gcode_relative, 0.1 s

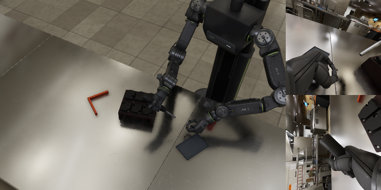R 708 40 228, 67 68 31, 68 -39 -63, 0, tips 30 55 86, 17 30 59, 5 29 59, -7 25 56, -18 25 53. L 570 150 54, 24 -79 -56, -89 -42 21, 0, tips 15 -33 90, 16 -43 92, 6 -37 57, -8 -35 51, -18 -34 46. Base. Camera 1339 598 1326, -45 -46 -76, -71 71 0

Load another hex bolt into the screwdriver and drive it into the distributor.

T1 G91 G1 X0.9 Y-0.8 Z-1.3 A-1.1 B1.1 C-1.0 S0.0
T2 G91 G1 X4.5 Y-7.1 Z6.1 A-0.3 B0.4 C1.5 S0.0
